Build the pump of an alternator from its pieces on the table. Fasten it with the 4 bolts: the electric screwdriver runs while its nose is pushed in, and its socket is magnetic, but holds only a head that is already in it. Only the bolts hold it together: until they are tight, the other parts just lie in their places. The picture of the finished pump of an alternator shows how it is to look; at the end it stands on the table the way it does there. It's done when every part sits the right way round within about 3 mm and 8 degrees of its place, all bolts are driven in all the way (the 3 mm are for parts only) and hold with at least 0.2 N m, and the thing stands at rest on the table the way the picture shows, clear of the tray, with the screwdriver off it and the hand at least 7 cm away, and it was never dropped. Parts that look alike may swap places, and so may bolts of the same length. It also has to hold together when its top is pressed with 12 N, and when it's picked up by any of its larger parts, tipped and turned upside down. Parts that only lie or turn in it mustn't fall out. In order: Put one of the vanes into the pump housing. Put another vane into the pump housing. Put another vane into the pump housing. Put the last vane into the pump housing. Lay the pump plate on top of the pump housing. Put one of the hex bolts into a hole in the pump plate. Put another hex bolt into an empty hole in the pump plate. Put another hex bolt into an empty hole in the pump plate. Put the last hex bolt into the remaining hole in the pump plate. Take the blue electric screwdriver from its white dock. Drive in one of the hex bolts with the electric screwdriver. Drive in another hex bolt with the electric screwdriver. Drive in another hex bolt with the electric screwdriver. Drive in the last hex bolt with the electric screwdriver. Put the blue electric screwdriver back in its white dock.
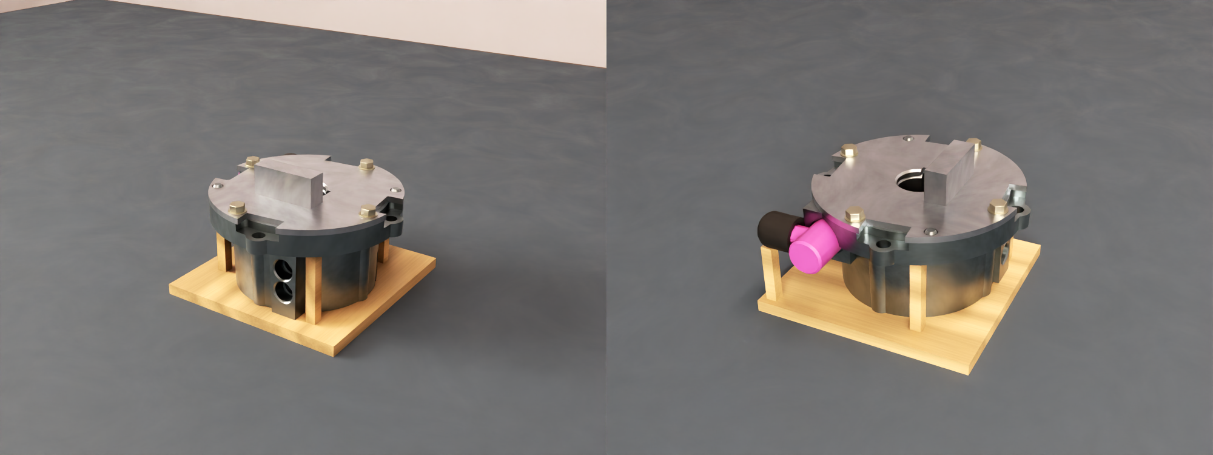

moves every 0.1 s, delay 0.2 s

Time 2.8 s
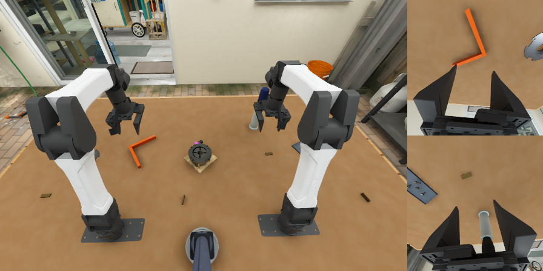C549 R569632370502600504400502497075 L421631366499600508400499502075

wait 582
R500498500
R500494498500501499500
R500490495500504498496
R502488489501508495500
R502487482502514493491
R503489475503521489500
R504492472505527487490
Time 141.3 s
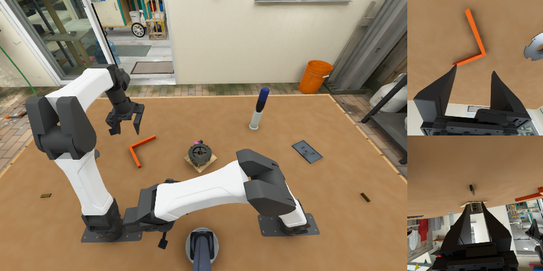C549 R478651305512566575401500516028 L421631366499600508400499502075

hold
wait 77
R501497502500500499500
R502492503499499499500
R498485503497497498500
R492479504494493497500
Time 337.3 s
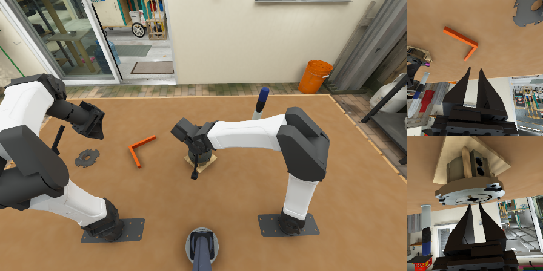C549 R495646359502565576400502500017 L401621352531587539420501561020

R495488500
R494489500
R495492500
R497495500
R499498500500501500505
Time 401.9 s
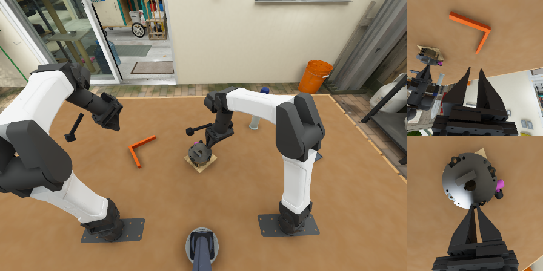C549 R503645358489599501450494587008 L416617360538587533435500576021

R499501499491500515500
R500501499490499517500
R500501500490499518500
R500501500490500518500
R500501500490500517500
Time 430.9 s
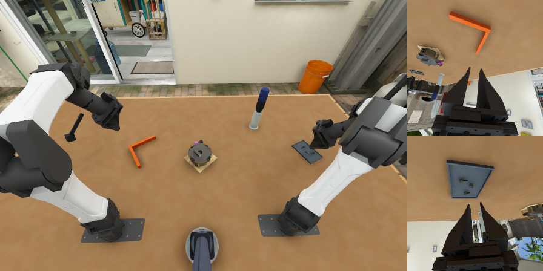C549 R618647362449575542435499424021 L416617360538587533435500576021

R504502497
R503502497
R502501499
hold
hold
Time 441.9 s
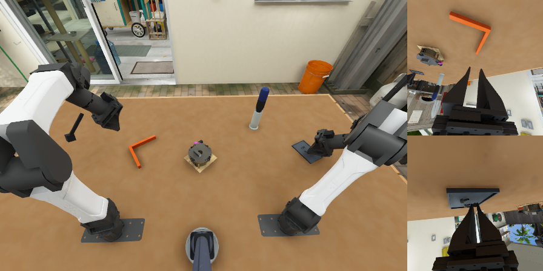C549 R617656360442570543440499420008 L416617360538587533435500576021

R445490495493480494500
R441490496493477493500
R440491496495475492500
R440493496496474491500
R440494497497473491500
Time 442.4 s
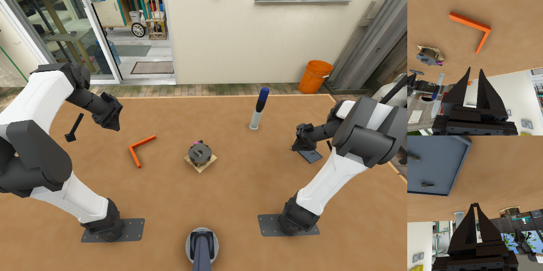C549 R593650360440578519466497406008 L416617360538587533435500576021

R438493498498472490500
R440493494499472490500
R442493490500472491500
R443493487501472491500
R445492484502473491500
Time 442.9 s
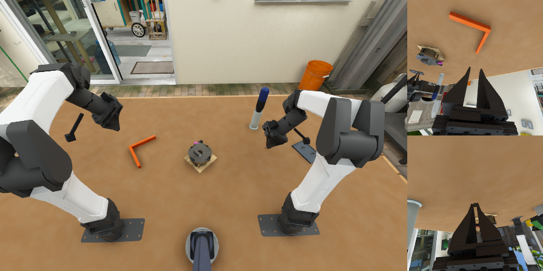C549 R564647359451587492510497401008 L416617360538587533435500576021

R445492481502472490500
R445493478503472491500
R445494479504473491500
R444495481505473492500
R443494486507475492500
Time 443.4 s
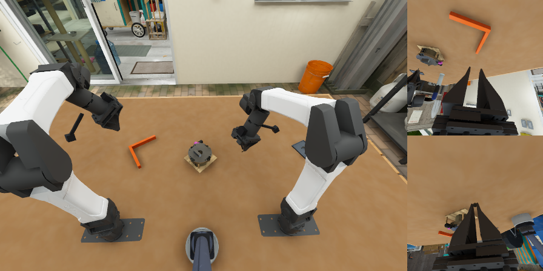C549 R537644352471593478553497415008 L416617360538587533435500576021

R445493489508477494500
R450493491508481495500
R456494492507485496500
R466497494505490497500
R475500495504493499500
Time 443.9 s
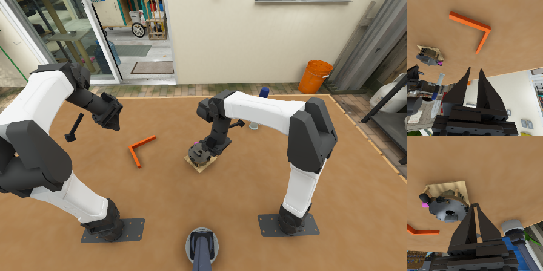C549 R510641346488598482580499440008 L416617360538587533435500576021

R485504495
R492505495
R496504497
R499503499
R500502500
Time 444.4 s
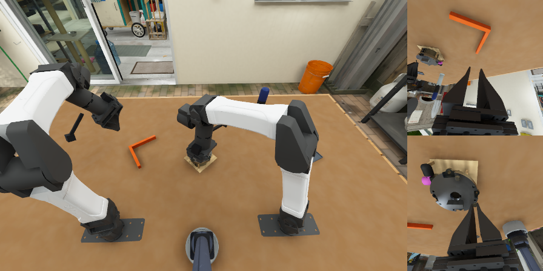C549 R501641343491598486585500447008 L416617360538587533435500576021

R500502500
hold
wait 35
R500502501500500499500
R501503502499500499500
R501504502
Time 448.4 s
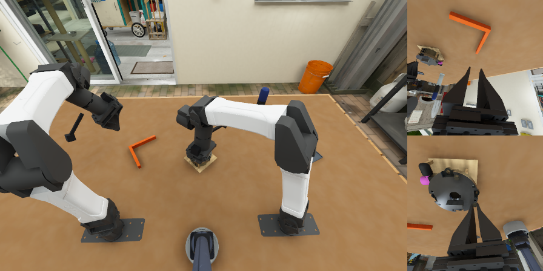C549 R501642343491598485585500447008 L416617360538587533435500576021

R500506502499499500500
R500506502
R501506502
R502504503500500500500
R503504505501500499500
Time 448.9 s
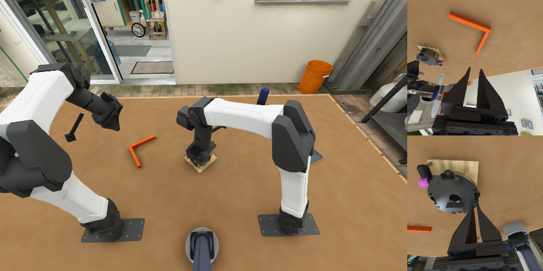C549 R501644344492598484585499447008 L416617360538587533435500576021

R503503505504500497500
R502502504507500495500
R501501503511500493500
R500500502515500491500
R500501502517500489500
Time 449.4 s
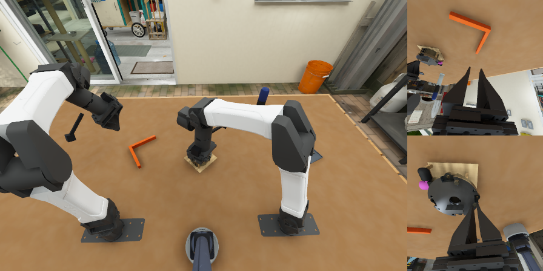C549 R502644344494599488585498447008 L416617360538587533435500576021

R500502502518500488500
R499502501518500488500
R499502501518500489500
R499502501517500489500
R499502500516500489500
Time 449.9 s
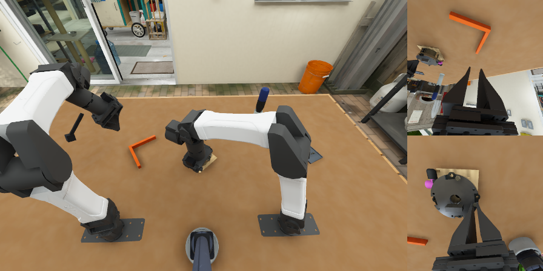C549 R501644343511598514585498447008 L416617360538587533435500576021

R499502500515500490500
R499501499514500491500
R499501499511500493500
R500501499508500495500
hold
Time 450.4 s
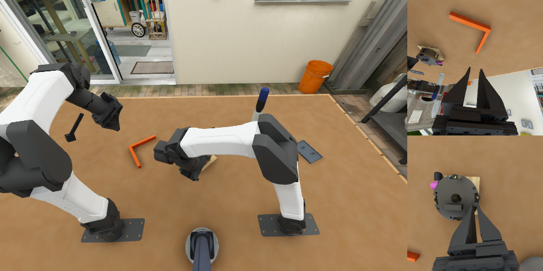C549 R501645343526589537584498446008 L416617360538587533435500576021

hold
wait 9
R500500501
R500499501501500500503
R500498500
R500496500501500500503
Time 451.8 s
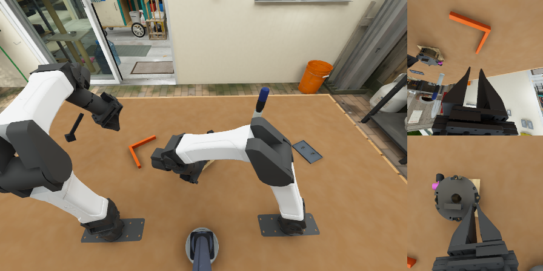C549 R501645343528587541584498446011 L416617360538587533435500576021

R500493501
R501489502
R502487502501501501500
R502487502
R502488502
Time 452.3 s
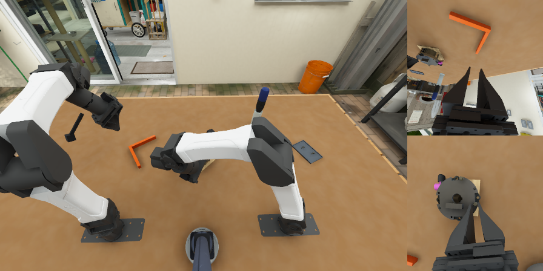C549 R501642342528587541584499446014 L416617360538587533435500576021

R501491501
R501494501
hold
hold
hold
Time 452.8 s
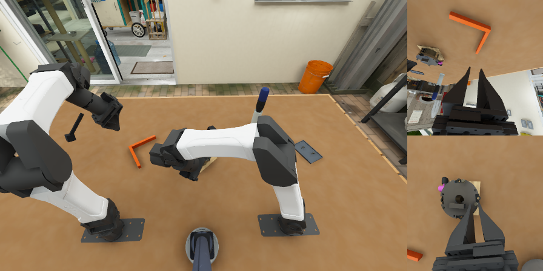C549 R501639343527587541584499446014 L416617360538587533435500576021

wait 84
R501496500
R502494499500501500505
R509492500499503500500
R518493501498506500500
R531495503497511500500
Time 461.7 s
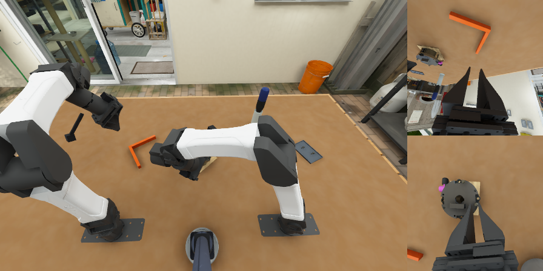C549 R501638343528587541584499445019 L416617360538587533435500576021

R541499505496515501500
R548503509496520503500
R551506511496524504500
R552508514496527505504
R553507515496530506503
